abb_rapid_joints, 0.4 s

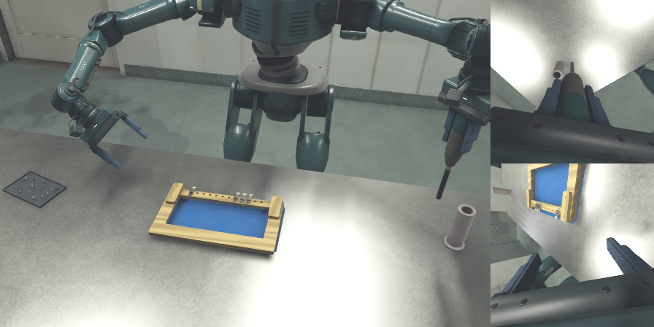R joints 45 67 -58 78 -53 75 -27, 450 -332 112, 2 75 -66, 38 -61 -69, 105. L joints 86 58 -63 72 80 -111 -37, 509 446 299, 0 0 -100, -75 -66 0, 36. Torso joints 392. Base. Camera 1362 201 832, -77 -18 -61, -23 97 0
T_ROB_R: MoveAbsJ [45.4,67.0,-57.6,77.7,-53.3,75.3,-27.1], vmax, fine, tool0;
T_ROB_R: g_MoveTo 104.8;
T_ROB_L: MoveAbsJ [85.8,57.9,-63.4,71.9,79.9,-111.1,-36.9], vmax, fine, tool0;
T_ROB_L: g_MoveTo 35.7;
Set_torso [392.3];
Set_base [0.0,0.0,0.0];

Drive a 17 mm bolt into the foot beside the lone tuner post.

T_ROB_R: MoveAbsJ [55.0,63.1,-64.6,75.9,-71.5,75.9,-5.1], vmax, fine, tool0;
T_ROB_L: MoveAbsJ [87.5,51.8,-69.7,79.0,84.6,-107.6,-8.9], vmax, fine, tool0;
T_ROB_L: g_MoveTo 0.7;
Set_torso [403.2];
Set_base [-0.1,0.0,0.0];
